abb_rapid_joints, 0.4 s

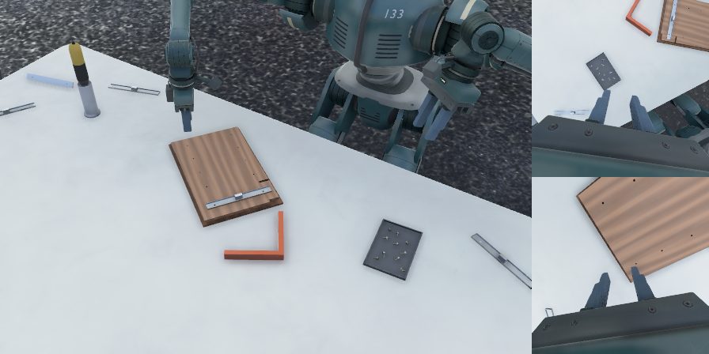R joints 108 68 -119 107 -88 77 -91, 421 -355 831, -1 -1 -100, 79 61 -1, 38. L joints 104 70 -72 122 -74 96 16, 384 252 1043, 24 -20 -95, -64 -77 0, 35. Torso joints 306. Base. Camera 1269 422 1692, -62 -38 -68, -53 85 1
T_ROB_R: MoveAbsJ [107.7,68.4,-119.2,107.2,-88.1,76.5,-91.0], vmax, fine, tool0;
T_ROB_R: g_MoveTo 38.2;
T_ROB_L: MoveAbsJ [103.6,69.7,-72.2,121.7,-73.9,95.6,15.9], vmax, fine, tool0;
T_ROB_L: g_MoveTo 35.5;
Set_torso [306.0];
Set_base [0.0,0.0,0.0];

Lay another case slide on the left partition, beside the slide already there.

T_ROB_R: MoveAbsJ [108.8,83.7,-117.9,104.8,-90.9,80.8,-101.1], vmax, fine, tool0;
Set_base [0.1,0.0,0.0];
